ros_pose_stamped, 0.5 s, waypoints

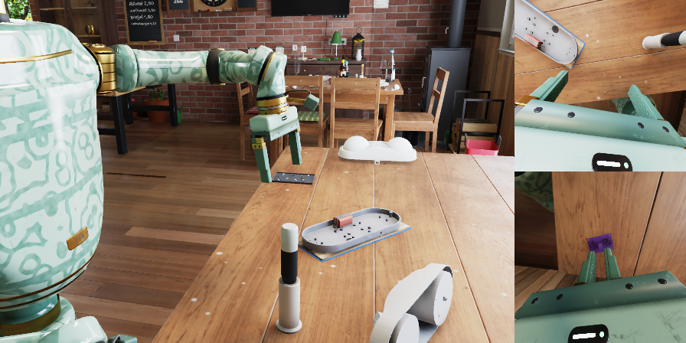R 410 -337 60, -7 19 -98, 95 32 0, 16. L 488 249 248, 15 0 -99, -37 -93 -5, 110. Base. Camera 658 -627 542, -24 92 -32, 97 24 -2
right_pose: {position: {x: 0.4101, y: -0.3368, z: 0.0601}, orientation: {x: -0.579, y: -0.809, z: -0.058, w: 0.082}}
right_gripper: {position: 0.0164}
left_pose: {position: {x: 0.4879, y: 0.2491, z: 0.2478}, orientation: {x: -0.979, y: 0.191, z: -0.073, w: 0.012}}
left_gripper: {position: 0.1100}
base: {forward: 0.0000, left: 0.0000, turn_left: 0.000}

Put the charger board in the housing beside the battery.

right_pose: {position: {x: 0.4086, y: -0.3300, z: 0.0252}, orientation: {x: -0.580, y: -0.808, z: -0.060, w: 0.086}}
left_pose: {position: {x: 0.4879, y: 0.2490, z: 0.2478}, orientation: {x: -0.979, y: 0.191, z: -0.073, w: 0.012}}
base: {forward: 0.0000, left: -0.0001, turn_left: 0.000}
